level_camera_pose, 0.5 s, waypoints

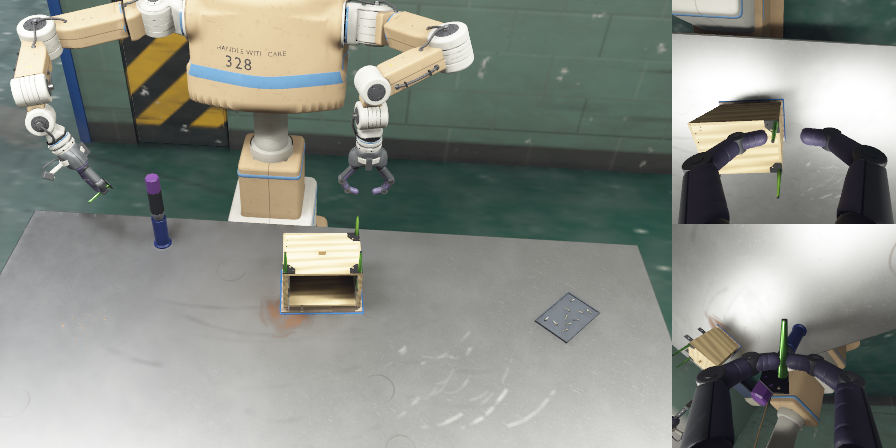R -549 1205 1456, 49 86 -9, -58 40 71, 4, tips 0 -12 130, 0 9 130. L 107 1175 1436, 0 100 0, 100 0 3, 33, tips 0 25 130, 0 -25 130. Base. Camera 1416, 2 66 75, 100 -3 0
R363801614549586491442540571004t500500500i500500500 L527794609500600500600500503033t500500500i500500500 B500500500

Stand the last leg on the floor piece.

R372782612568571484495527596000t500504499i500494497 L527794609500600500600500503034i500501500
